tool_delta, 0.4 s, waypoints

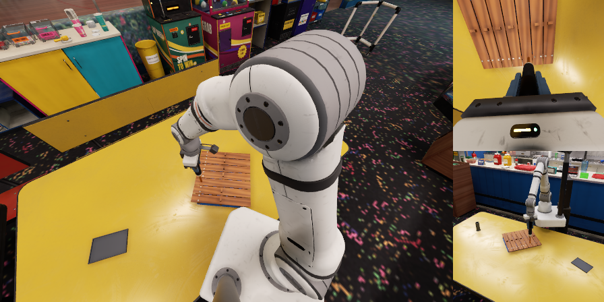R -128 572 323, 0 100 0, -8 0 -100, 29. Base. Head 22 55. Camera 785, 0 82 57, 100 0 0

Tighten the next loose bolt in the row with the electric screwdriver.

R500524504500500500471 B500500500 E500500
